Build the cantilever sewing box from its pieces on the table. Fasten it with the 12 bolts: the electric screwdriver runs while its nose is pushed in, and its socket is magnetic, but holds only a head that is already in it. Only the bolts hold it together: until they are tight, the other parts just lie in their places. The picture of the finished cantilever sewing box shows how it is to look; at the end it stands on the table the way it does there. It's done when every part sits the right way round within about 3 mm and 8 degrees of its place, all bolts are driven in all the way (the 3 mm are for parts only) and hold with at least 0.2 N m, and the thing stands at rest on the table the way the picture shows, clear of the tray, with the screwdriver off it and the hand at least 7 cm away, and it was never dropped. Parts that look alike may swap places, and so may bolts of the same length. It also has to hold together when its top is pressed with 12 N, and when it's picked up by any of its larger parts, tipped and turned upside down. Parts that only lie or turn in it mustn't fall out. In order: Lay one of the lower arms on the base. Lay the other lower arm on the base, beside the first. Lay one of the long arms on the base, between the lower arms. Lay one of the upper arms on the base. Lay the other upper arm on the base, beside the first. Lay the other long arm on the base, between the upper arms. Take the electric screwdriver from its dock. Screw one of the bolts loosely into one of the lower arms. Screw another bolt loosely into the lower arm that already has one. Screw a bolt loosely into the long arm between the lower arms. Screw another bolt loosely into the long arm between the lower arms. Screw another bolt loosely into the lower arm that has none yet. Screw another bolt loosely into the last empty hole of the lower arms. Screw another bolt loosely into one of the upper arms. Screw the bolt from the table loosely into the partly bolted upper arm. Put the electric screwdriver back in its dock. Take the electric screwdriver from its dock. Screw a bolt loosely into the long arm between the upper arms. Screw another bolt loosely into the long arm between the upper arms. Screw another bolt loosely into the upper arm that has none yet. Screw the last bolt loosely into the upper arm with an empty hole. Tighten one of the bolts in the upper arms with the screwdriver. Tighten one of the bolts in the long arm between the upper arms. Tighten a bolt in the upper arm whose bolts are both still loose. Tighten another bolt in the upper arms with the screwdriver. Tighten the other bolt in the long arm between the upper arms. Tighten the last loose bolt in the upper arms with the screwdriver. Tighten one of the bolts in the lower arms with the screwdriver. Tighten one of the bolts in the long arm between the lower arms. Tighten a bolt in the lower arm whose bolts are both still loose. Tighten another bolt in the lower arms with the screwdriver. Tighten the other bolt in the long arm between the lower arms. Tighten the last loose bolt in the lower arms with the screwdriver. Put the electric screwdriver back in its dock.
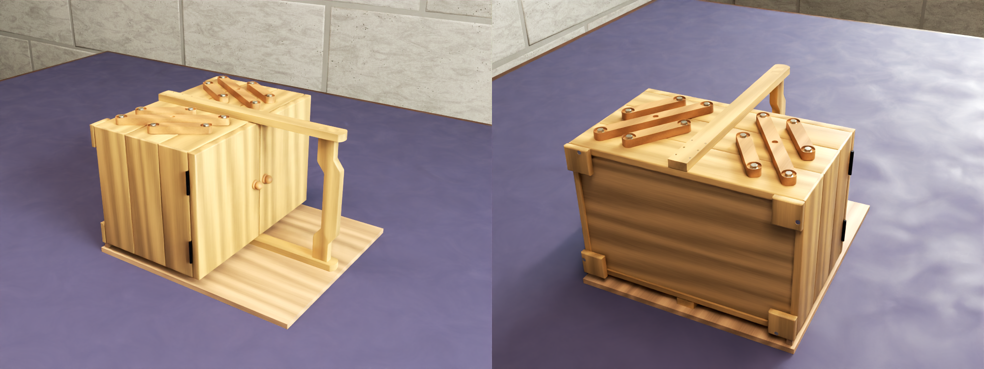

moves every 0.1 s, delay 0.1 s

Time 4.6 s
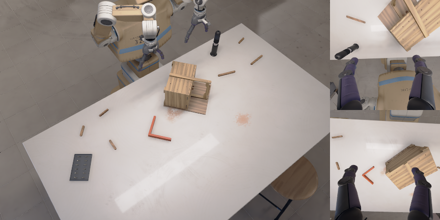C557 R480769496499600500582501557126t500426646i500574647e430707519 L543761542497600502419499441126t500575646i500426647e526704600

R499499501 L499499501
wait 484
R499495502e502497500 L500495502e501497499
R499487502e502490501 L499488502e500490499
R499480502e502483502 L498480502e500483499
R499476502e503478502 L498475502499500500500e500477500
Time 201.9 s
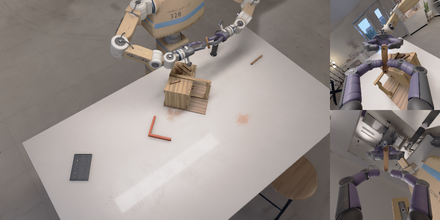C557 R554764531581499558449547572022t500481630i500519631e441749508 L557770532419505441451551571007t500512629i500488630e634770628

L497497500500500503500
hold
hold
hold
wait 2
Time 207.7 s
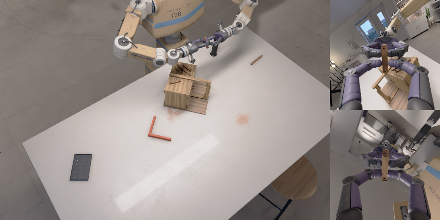C557 R559763535582499557450546573007t500487629i500511630e444749507 L556769531419503441450549571015t500516630i500485630e634771627

Lt500502500
hold
L502498503
L504498504
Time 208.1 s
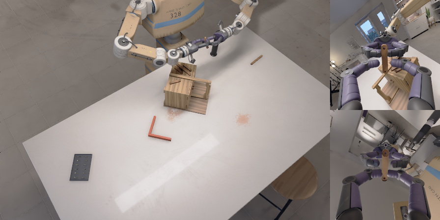C557 R559763535582499557450546573007t500487629i500511630e444749507 L556769531419503441450549571022t500520630i500481630e634771627

L508498507
L513498511
L518498515
L520498516
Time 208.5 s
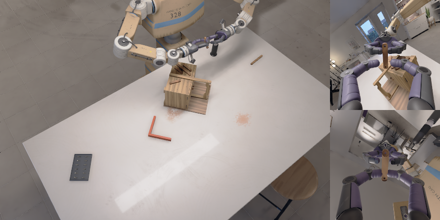C557 R559763535582499557450546573007t500487629i500511630e444749507 L561769535419503441450549571022t500519630i500481630e636771631

L514498511
hold
hold
hold
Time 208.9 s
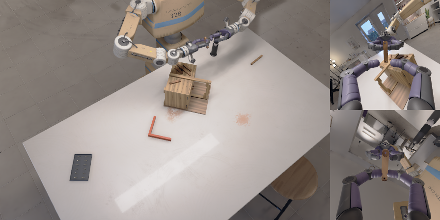C557 R559763535582499557450546573007t500487629i500511630e444749507 L566769538419503441450549571022t500519630i500481630e638770636

hold
hold
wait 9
R499499499500500502500 L502498503501500499500
R496501495499500506500 L506498506502500497500
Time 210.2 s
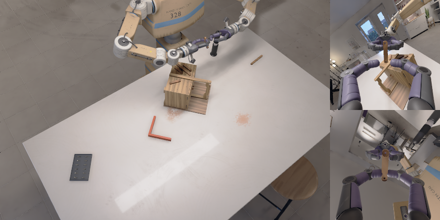C557 R559763535582499557450546573007t500487629i500511630e444749507 L566769538419503441450549571022t500519630i500481630e638770636

R493504488497500512500 L512497512504500493500
R489508481496501519500 L519496519508500489500
R486510476495502524500 L526496525510500486500
R485510474495503526500 L530495529512500483500
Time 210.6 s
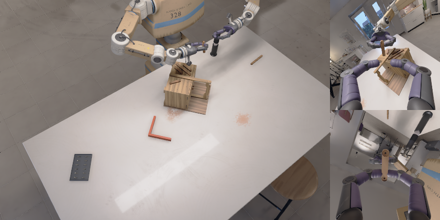C557 R554767526580524555440534572007t500487629i500511630e441741508 L575769545422522442457549576022t500519630i500481630e644760643

R485510474495503526500 L533495530513500482500
R484510474494504526500 L535495531514501481500e506455514
R485510474493506526500e518465504 L534496531514501481500
R485511475493507526500 L533496531514501481500
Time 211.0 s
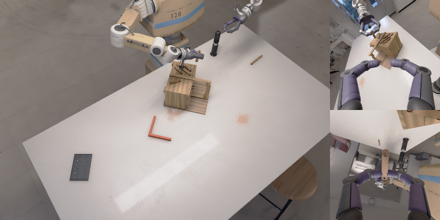C557 R547774514568556547436515575007t500487629i500511630e445728509 L591768559432553449470543585022t500519630i500481630e647742651

R485512474492507525500 L532499531514501481500
R485513473491508525500 L532503530515500481500
R485512473491509525500 L532506529515500481500e492464496
R485511475490509524500 L530507527514501481500e489461496
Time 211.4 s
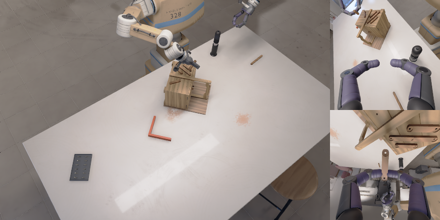C557 R540781501548582533443501582007t500487629i500511630e455716512 L607770572450578462480532593022t500519630i500481630e645728653

R485512474489510524500e542482509 L531509527515501480500e486459496
R485512474488511523500e544491507 L531512528515500480500e485462495
R486512475488511523500 L531512527514500480500e484465495
R486514476487511522500 L530512527514500481500e482468494
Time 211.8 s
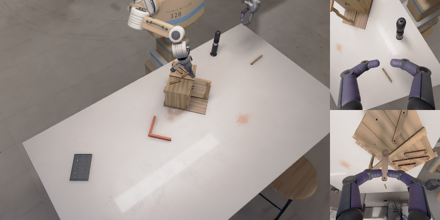C557 R533786490524596516456497590007t500487629i500511630e467711514 L620775583472593478487519597022t500519630i500481630e641716653

R488518479488509518500 L530512527514500481500e481471492
R491524486491506513500 L527511524512500483500e483475490
R495524492494504508500 L521508518510501487500e486481489
R498520497 L514505512507501490500
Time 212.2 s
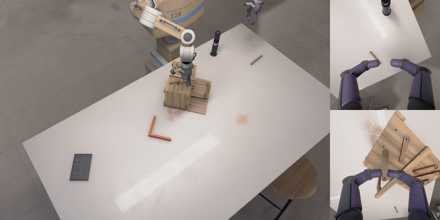C557 R528796481500600500468500595007t500487629i500511630e483713517 L635781595498600497490503599022t500519630i500481630e633702651

R499511500 L507502506504500494500
R499503501
Le497497497
L499499501
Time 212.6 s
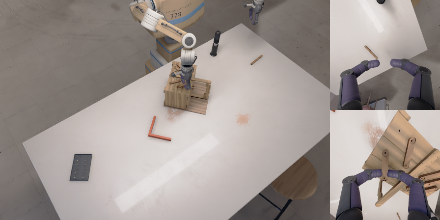C557 R528799481500600499468501595007t500487629i500511630e484714516 L637782596503600501490500600022t500519630i500481630e631701650

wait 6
Rt500508495
hold
hold
hold
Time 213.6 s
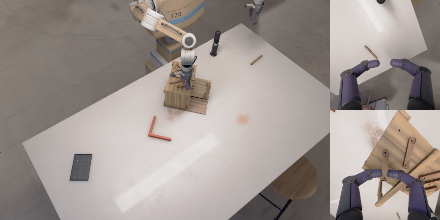C557 R528799481500600499468501595007t500487629i500511630e484714516 L637782596503600501490500600022t500519630i500481630e631701650

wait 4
R499501501
R498504501500500501500
R498505501500500502500
R499504501e507509498
